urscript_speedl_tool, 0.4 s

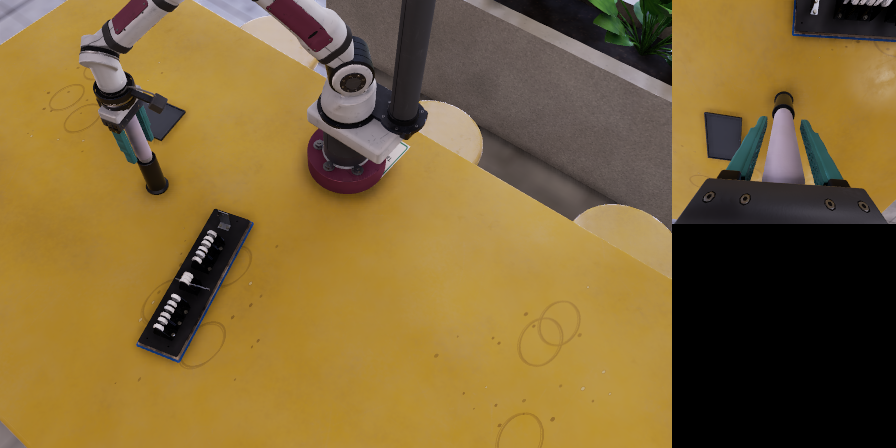R -380 979 771, 0 100 1, -40 1 -92, 48. Camera 1875, 0 85 52, 100 0 0

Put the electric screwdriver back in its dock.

speedl(in_tool([0.004, 0.005, -0.153, 0.00, 0.00, 0.00]), a=5)
rq_move(101)
